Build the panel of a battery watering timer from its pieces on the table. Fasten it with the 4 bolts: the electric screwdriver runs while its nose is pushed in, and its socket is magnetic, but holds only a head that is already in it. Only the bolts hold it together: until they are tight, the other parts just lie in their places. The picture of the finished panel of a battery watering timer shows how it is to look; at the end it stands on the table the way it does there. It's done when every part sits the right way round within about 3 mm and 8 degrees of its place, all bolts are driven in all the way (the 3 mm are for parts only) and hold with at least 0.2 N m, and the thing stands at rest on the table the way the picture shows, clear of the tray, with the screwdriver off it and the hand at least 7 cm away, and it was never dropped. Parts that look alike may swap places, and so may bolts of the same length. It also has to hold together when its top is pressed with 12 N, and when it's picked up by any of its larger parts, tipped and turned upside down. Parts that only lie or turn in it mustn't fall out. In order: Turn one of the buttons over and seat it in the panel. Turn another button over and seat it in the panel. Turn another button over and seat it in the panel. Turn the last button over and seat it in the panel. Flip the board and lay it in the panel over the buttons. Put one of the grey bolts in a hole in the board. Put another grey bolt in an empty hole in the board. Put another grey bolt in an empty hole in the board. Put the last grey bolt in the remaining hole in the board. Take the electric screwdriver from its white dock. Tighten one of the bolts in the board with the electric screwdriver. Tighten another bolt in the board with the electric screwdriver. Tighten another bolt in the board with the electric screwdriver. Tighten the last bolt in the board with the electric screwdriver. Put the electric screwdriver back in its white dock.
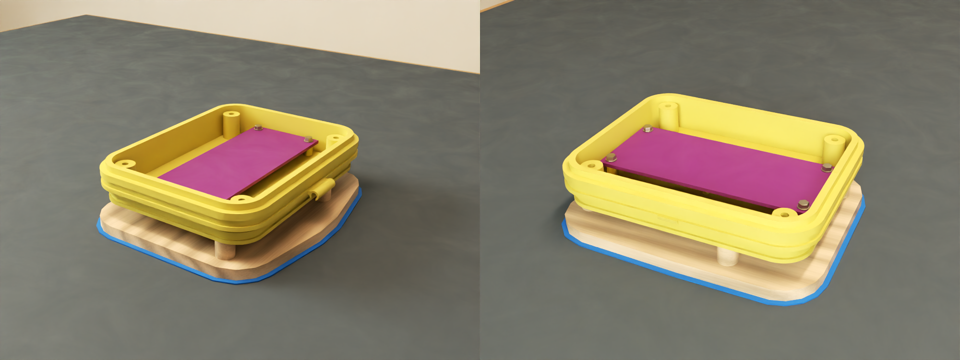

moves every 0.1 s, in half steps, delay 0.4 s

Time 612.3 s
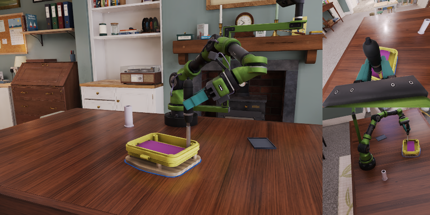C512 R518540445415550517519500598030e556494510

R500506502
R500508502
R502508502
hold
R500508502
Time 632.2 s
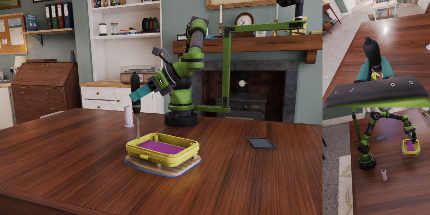C512 R476534461417552519523501597030e537474520

R469484583494534489500
R459486583496534491500
R448488583498534491500
R440490584497534493500
R435490579499532494500
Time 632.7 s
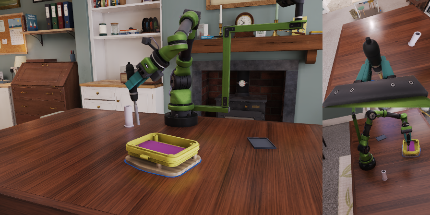C512 R470528483431563536549503587030e530465532

R432492574501532494500
R430494572502532498500
R432496572504532499500
R442496576506532499500
R455492583508534502500
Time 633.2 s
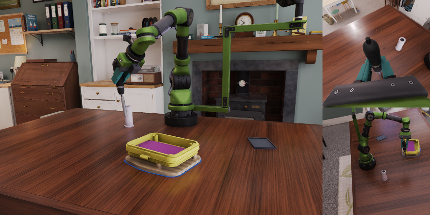C512 R453525506451568554574500567030e522463536

R477490585510534502500
R499490586510532502500
R523492586511532504500
R542490586513530505500
R555492583513528505500
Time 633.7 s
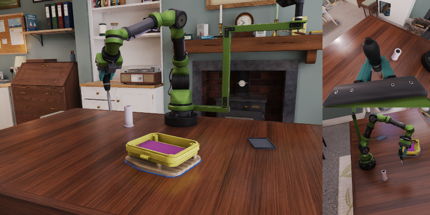C512 R439524528472564571592497540030e515465533

R559494579513526505500
R550498567511520504500
R539502549509516504500
R528506532508512502500e507496507
R516506520506506501500
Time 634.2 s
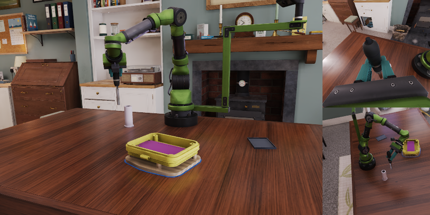C512 R450522552490555583599498513030e517461542

R510506510
R505504503500502500500
R502502500
hold
hold
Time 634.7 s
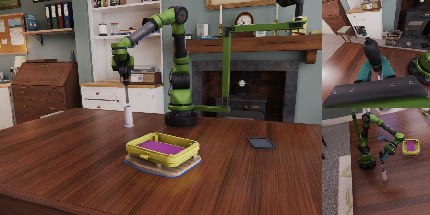C512 R457524561497549587600500503030e518459546

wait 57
R500504500
R500512498
R500526498
R500542498
R500554498
R500562498
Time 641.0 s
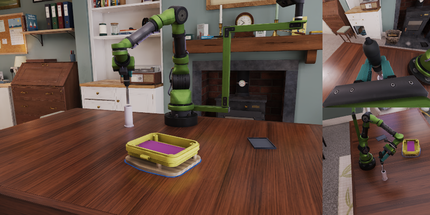C512 R457525561498550587600500503030e518460545

R498558498
R500542500
R500528500
R500518500
R502510502
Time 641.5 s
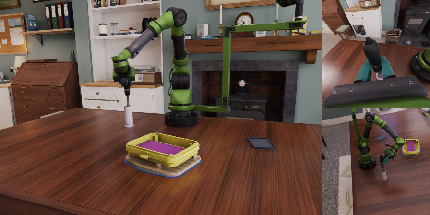C512 R457539560498549587600500503030e515464535

R502506502
R500504500
hold
hold
hold
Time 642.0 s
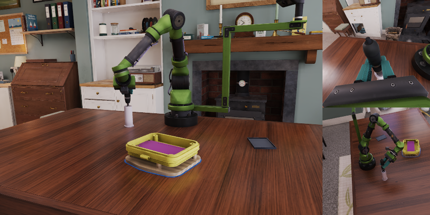C512 R457545561498550587600500503030e513466532

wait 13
R500502500502500500500
R500508500
R500512500
R500516500
R500516500
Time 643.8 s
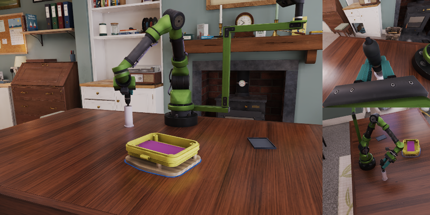C512 R457546560498549587600500503030e513466531

R500514500
R500510500
R502506498
hold
hold
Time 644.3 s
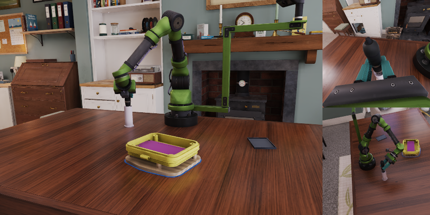C512 R457550561498549587600500503030e512468528

hold
hold
hold
R502502500498500500526
hold
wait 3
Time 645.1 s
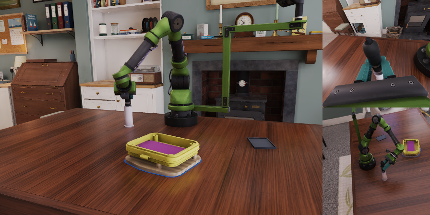C512 R457551560497549587600501503030e512468528

hold
hold
R500500500
R500498498
R500494490
R498488479
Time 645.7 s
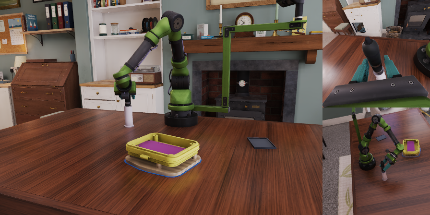C512 R458551560497549587600500503056e512468528

R500478461
R501468445
R501470445
R501476455
R500484471
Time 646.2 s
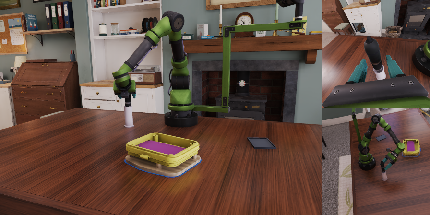C512 R458548555497550587600500503056e513468528

R499490484
R500494490
R499498494
hold
R500500500
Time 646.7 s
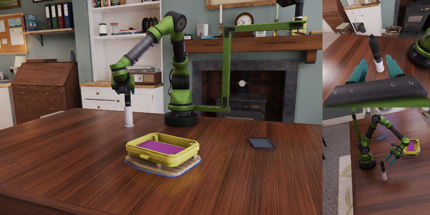C512 R458542545497550587600500503056e515469526

hold
hold
hold
hold
hold
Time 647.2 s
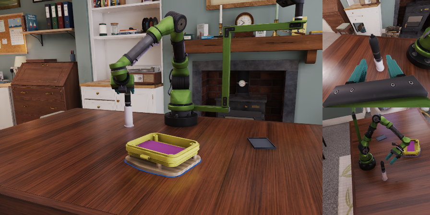C512 R458542544497550587600500503056e515469526

hold
hold
hold
hold
hold
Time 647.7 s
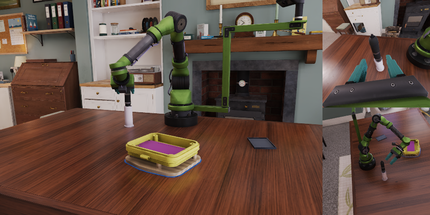C512 R458542544497550587600500503056e515469526

done
